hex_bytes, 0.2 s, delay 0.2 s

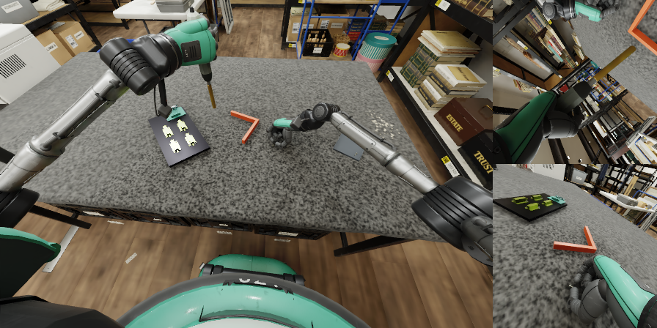R 100 505 425, -24 95 -19, -61 1 79, 1, tips 17 35 106, 18 59 108, 7 44 74, -10 40 66, -21 39 60. L -118 174 487, -17 5 98, -98 -10 -17, 0, tips 34 -64 103, 20 -40 66, 5 -38 66, -10 -34 62, -22 -33 59. Base. Camera 508, -1 83 55, 100 1 0

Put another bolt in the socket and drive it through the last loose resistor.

7F7802808800800800FD8800800800800800800800800800800800800800800800800800800800800800FFF800800800800800800800800800800800800800800800800800800
